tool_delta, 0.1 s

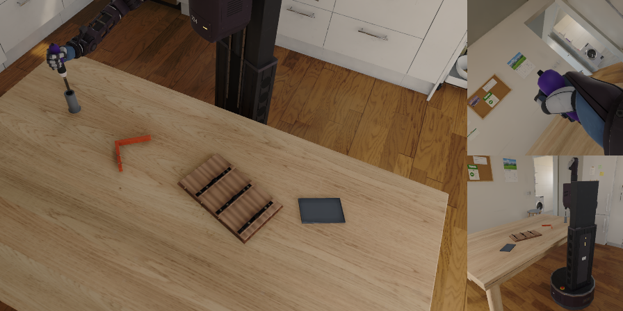R -549 935 1104, 24 -15 -96, -96 -17 -21, 0, tips 29 51 87, 17 31 66, 4 31 65, -8 27 63, -18 26 59. Base. Camera 1208, 4 79 62, 100 -6 0

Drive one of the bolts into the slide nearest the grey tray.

R511501501500501501500t499512492i501507479m500506477r499509477l501509479 B500500500
